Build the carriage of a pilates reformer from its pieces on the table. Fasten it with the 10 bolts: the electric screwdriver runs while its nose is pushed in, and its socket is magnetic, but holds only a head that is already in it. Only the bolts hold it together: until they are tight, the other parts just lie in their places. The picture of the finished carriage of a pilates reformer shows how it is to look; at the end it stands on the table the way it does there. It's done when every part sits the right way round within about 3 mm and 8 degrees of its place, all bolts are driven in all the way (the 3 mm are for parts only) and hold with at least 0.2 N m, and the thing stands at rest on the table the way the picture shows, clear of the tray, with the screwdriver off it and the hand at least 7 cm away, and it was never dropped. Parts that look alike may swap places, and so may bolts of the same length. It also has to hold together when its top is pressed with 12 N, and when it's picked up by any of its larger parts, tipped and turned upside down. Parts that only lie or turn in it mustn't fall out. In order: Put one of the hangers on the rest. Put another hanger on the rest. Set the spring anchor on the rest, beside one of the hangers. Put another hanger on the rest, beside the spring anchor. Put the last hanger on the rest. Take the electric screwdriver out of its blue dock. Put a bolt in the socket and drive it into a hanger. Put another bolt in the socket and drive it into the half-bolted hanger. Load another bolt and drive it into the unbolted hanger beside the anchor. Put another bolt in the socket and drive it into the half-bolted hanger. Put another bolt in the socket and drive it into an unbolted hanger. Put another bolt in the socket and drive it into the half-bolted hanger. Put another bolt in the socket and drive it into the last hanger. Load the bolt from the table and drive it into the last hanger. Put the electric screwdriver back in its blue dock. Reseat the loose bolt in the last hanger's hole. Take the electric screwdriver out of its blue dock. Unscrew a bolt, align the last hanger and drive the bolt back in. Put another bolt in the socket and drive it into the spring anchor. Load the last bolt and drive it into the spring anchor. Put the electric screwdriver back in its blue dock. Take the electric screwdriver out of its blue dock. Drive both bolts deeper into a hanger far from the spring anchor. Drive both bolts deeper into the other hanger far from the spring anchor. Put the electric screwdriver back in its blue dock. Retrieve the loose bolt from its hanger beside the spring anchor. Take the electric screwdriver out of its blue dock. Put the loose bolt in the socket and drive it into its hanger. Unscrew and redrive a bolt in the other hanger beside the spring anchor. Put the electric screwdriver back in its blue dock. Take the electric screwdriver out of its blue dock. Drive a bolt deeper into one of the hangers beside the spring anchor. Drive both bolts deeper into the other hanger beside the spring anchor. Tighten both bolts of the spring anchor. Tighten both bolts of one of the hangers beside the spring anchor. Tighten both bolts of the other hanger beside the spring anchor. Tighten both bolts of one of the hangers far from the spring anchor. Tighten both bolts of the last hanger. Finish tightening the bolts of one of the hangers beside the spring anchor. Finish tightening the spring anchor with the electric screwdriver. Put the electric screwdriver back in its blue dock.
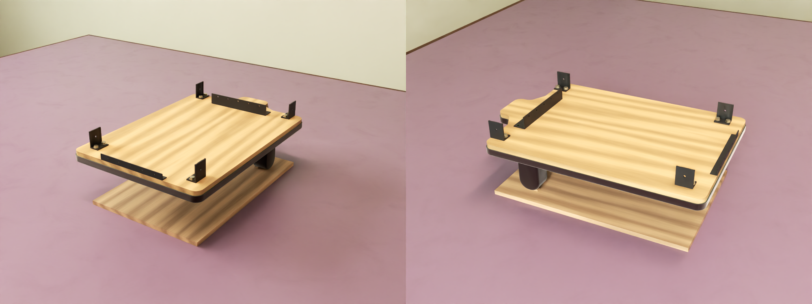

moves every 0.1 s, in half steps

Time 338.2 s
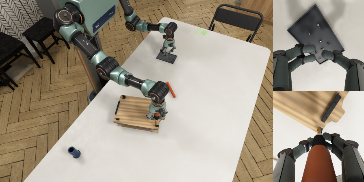C556 R517724358499600498592502540019t500482646i512517646m488517646e454678407 L550760513500600500592501539011t500515629i512487631m488487631e483716553

R497512502
R498510501
R498510501
R497510500
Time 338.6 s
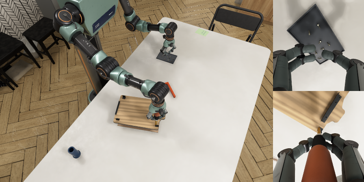C556 R517725358499600498592502540019t500482646i512517646m488517646e454678407 L550760513500600500592501539011t500515629i512487631m488487631e483716553

hold
hold
R496508501
hold
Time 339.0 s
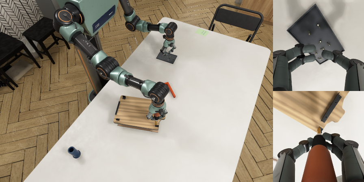C556 R517725358499600498592502540019t500482646i512517646m488518646e454678407 L550760513500600500592501539011t500515629i512487631m488487631e483716553

R497504502
R497498500
R498494501
R496492501
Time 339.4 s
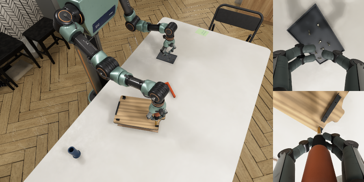C556 R517725358499600498592502540019t500482646i512517646m488518646e454678407 L550760513500600500592501539011t500515629i512487631m488487631e483716553

R497492502
hold
hold
hold
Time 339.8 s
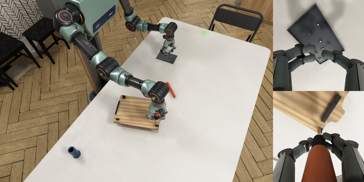C556 R517724358499600498592502540019t500482646i512517646m488518646e454678407 L550760513499600500592501539011t500515629i512487631m488487631e483716553

hold
hold
hold
hold
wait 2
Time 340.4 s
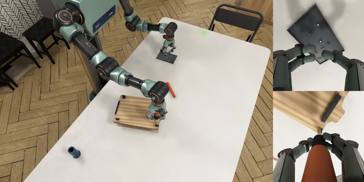C556 R517724358499600498592502540019t500482646i512517646m488518646e454678407 L550760513499600500592501539011t500515629i512487631m488487631e483716553

hold
hold
hold
hold
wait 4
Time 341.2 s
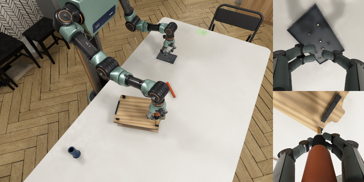C556 R517724358499600498592502540019t500482646i512517646m488518646e454678407 L550760513500600500592501539011t500515629i512487631m488487631e483716553

R498496501
hold
hold
hold
R498494501
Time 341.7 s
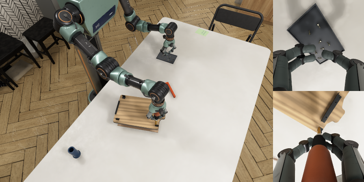C556 R517724358499600498592502540019t500482646i512517646m488518646e454678407 L550760513499600500592501539011t500515629i512487631m488487631e483716553

hold
hold
R498492501
R497490502
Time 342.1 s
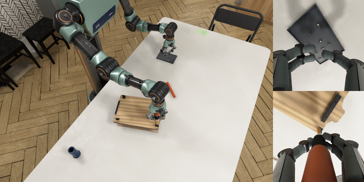C556 R517724358499600498592502540019t500481646i512517646m488518646e454678407 L550760513499600500592501539011t500515629i512487631m488487631e483716553

R497488502t500533481
R497488502
R498490501
R498490501
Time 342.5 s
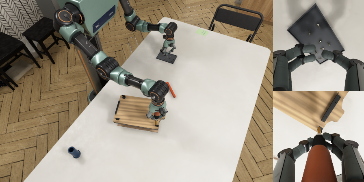C556 R517722358499600498592502540019t500482645i512517646m488518646e454678407 L550760513500600500592501539011t500515629i512487631m488487631e483716553

R498490501
R497490502
R497490502
R497488502
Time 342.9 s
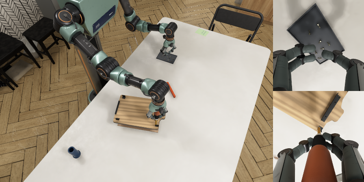C556 R517721358499600498592502540019t500482645i512517646m488518646e454677407 L550760513499600500592501539011t500515629i512487631m488487631e483716553

R497488502
hold
hold
R498496501
hold
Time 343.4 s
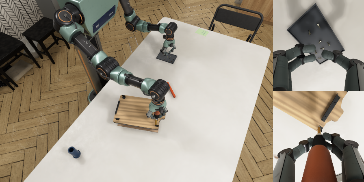C556 R517720358499600498592502540019t500482645i512517646m488518646e455677406 L550760513499600500592501539011t500515629i512487631m488487631e483716553

hold
hold
R497492502
R497482502
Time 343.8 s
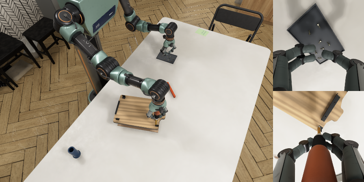C556 R517720358499600498592502540019t500482645i512517646m488518646e455677406 L550760513499600500592501539011t500515629i512487631m488487631e483716553

R497472502
R500468503
R500474503
R498482501
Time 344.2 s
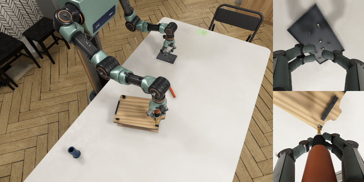C556 R517715358499600498592502540019t500482645i512517646m488518646e455675406 L550760513500600500592501539011t500515629i512487631m488487631e483716553

R497492502
hold
hold
hold
Rm500474487
hold
hold
hold
hold
hold
hold
hold
hold
hold
hold
hold
Rt500533482
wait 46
L498500501
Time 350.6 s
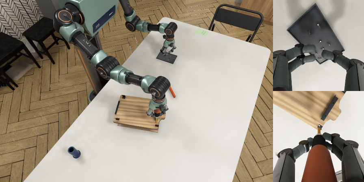C556 R517715358499600498592502540019t500482645i512517646m488518646e455675406 L550760513499600500592501539011t500515629i512487631m488487631e483716553

L500508503
L502520503
L504534502
L504542502
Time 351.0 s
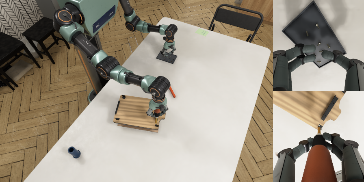C556 R517715358499600498592502540019t500482645i512517646m488518646e455675406 L550766513499600500592501539011t500515629i512487631m488487631e483716553

L503538500
L501530502
L500518500
L498512501
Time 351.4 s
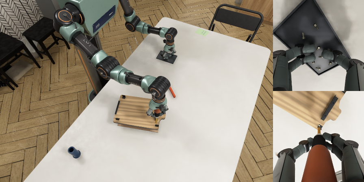C556 R517715358499600498592502540019t500482645i512517646m488518646e455675406 L551772513499600500592501539011t500515629i512487631m488487631e482716553

L497506502
L498504504
hold
hold
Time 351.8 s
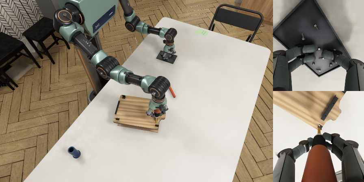C556 R517715358499600498592502540019t500482645i512517646m488518646e455675406 L551772513500600500592501539011t500515629i512487630m488487630e482716553

Lt500497500i500503500m500503500
Lt500495500i500505500m500505500
hold
Lt500496500i500505500m500505500
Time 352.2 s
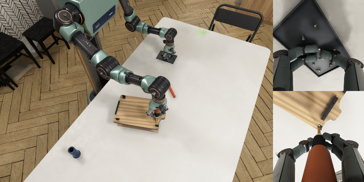C556 R517715358499600498592502540019t500482645i512517646m488518646e455675406 L551772513500600500592501539002t500510629i512491630m488491630e482716553

L498500501t500497500i500505500m500505500
Lt500497500
Lt500501500i500499500m500499500
Lt500500499i500500499m500500499
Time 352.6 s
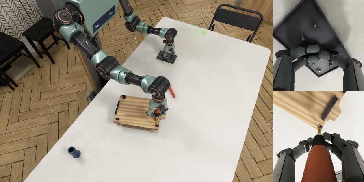C556 R517715358499600498592502540019t500482645i512517646m488518646e455675406 L551773513500600500592501539000t500508629i512494630m488495630e482716553

Lt500497498i500503499m500502499
L498496501m500503499
L498492501i500503499m500503499
L498486501m500502500
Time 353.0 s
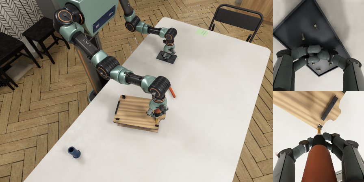C556 R517715358499600498592502540019t500482645i512517646m488518646e455675406 L551772513499600500592501539000t500506628i512496629m488496629e482716553

L500482503t500499500i500501500m500501500
L501474502
L500468500
L499466498
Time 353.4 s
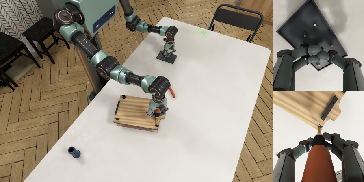C556 R517715358499600498592502540019t500482645i512517646m488518646e455675406 L551767513500600500592500539000t500506628i512496630m488496629e483716553

L497468500t500498499
L498480501
L498490501
hold
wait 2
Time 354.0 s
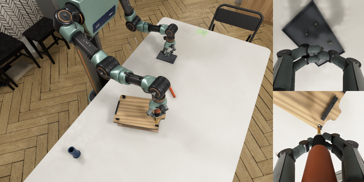C556 R517715358499600498592502540019t500482645i512517646m488518646e455675406 L551764513499600500592501539000t500506628i512496630m488496629e483716553

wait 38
R498494501
R500488503 L501496492496492501500
R501480504500498500500 L502494479492482503500
R508472514502494496500 L505490456485466506500
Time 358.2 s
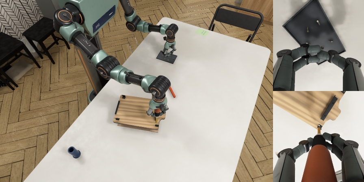C556 R517713358499600498592502540019t500482645i512517646m488518646e456674406 L551763511499600497590503544000t500506628i512496630m488496629e484715552

R516470525505488494500 L507486435480452510500
R532470543509478488500 L509482418475438516500
R544472560513470483500 L512476409473430520500
R555476574515462479500 L511474404472428526500
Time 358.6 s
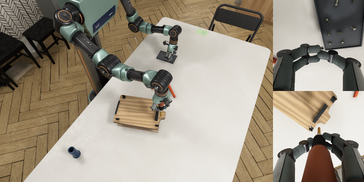C556 R524708366506600504585492553019t500482645i512517646m488518646e458674408 L553760494493598480564520575000t500506628i512496630m488496629e489713546

R556478583515460477500 L509474401473428530500
R557476587514458475500 L508476400473426535500
R552476584514460475500 L504478400476428538500
R550476585514460475500 L502480399478428544500
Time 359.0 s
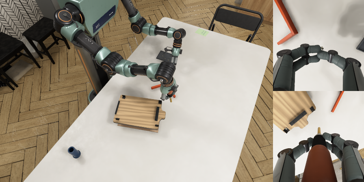C556 R536704383520596518564474573019t500482645i512517646m488518646e461675413 L555756473487590457512544589000t500506628i512496630m488496629e494710538

R546480583514462475500 L501482397478426551500
R538490571512470479500 L504480398480426557500
R529500556508478484500 L502478399481428561500i500502499m500502499
R521512539504486489500 L500472398483428567500t500498499
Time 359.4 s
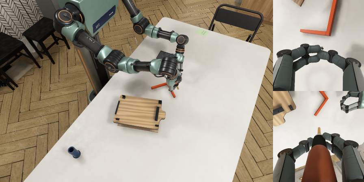C556 R545702397528591530542460582019t500482645i512517646m488518646e463676418 L556751451482576438451548573000t500506628i512496630m488496629e499705529

R513520525 L498468400485426573500t500497499
R505518514 L500464406487428577500t500497498i500503499m500503499
R502512509 L499462408489430583500
L500462413490434587500t500497498
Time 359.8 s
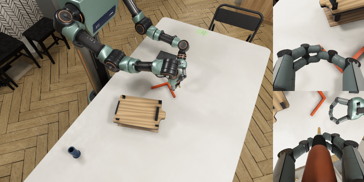C556 R547706401529590532538458582019t500482645i512517646m488518646e463677420 L557745430481559422406512532000t500506628i512497630m488497630e503699521

L499464414491438589500
L498470430494446579500
L498474444495454571500
L500482463496466552500t500496498
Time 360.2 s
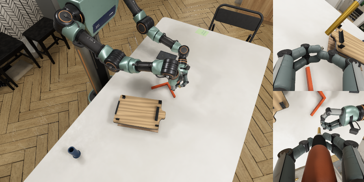C556 R548707401529590532538458582019t500482645i512517646m488518646e463677420 L557739415484545412410457495000t500506628i512497630m488497630e505693514

L499486478497478532500
L497492492499490516500
L497494500t500497498
hold
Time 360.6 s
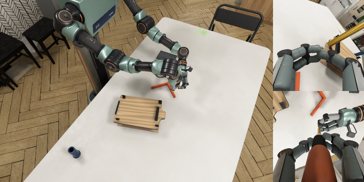C556 R548707401529590532538458582019t500482645i512517646m488518646e463677420 L557737411486541410419443487000t500505629i512497630m488497630e506691513

hold
hold
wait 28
R500500503
R502504503
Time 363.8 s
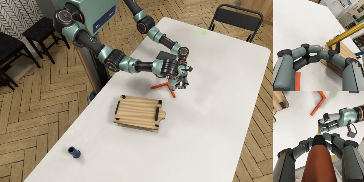C556 R548707401529590532538458582019t500482645i512517646m488518646e463677420 L558737411486541410418444487000t500505629i512497630m488497630e506691513

R502508506
R502506506
R499506506
R499502506
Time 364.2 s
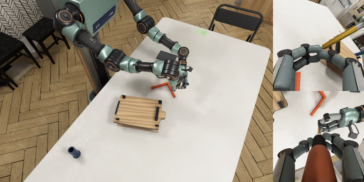C556 R549709402529590532538458582019t500482645i512517646m488518646e464677420 L558737411486541410418444487000t500505629i512497630m488497630e506691513

R499500506
R501500504
hold
R498500504496490495500
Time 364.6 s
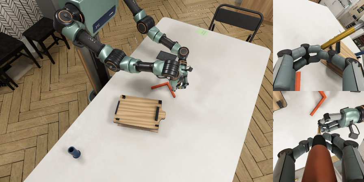C556 R549710402529590532538459583019t500482645i512517646m488518646e464677421 L558737411486541410418444487000t500505629i512497630m488497630e506691513

R498498504487460485500
R498496504478432477500 Lt500498499i500502499m500502499
R498496504474422472500
R498498504482442479500
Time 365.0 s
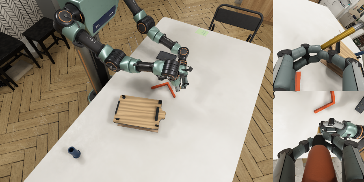C556 R549710402529590531492470595019t500482645i512516646m488517646e464678421 L558737411486541410418444487000t500505629i512497630m488497630e506691513

R497498502500498500500
R497496502517550517500
R497496502525574527500 Lt500499499m500501499
R498498504527580527500 Lt500498499m500502499
